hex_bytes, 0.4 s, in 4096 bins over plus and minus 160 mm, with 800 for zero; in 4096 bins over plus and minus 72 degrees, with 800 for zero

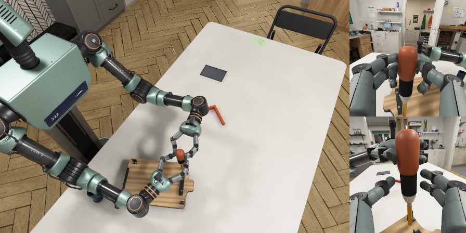R -25 868 371, 66 -5 75, 75 0 -66, 44, tips 0 -31 145, 12 30 147, -12 29 147. L -18 822 381, -37 2 -93, -93 0 37, 27, tips 0 22 144, 12 -22 146, -12 -23 146. Base. Camera 1088, -4 83 56, 100 5 0

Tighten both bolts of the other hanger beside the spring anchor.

800800800800800800A82800800800800800800800800800800800800800800800E73800800800800800800800800800800800800
